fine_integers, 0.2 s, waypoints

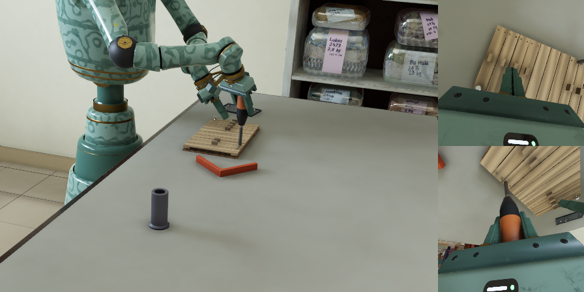R 547 -193 140, 23 40 -89, -87 50 0, 37. L 444 -28 58, 56 8 -83, 13 -99 0, 2. Base. Camera 902 -1881 643, -23 91 -34, 96 27 6
54687,-19300,13999,-13555,23455,3328,3714,44359,-2848,5827,-29567,-1974,-9148,155,0,0,0

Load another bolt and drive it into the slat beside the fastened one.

54648,-19237,13466,-13595,23489,3295,18,44344,-3440,4075,-29617,-1692,-9410,0,0,-3,-1
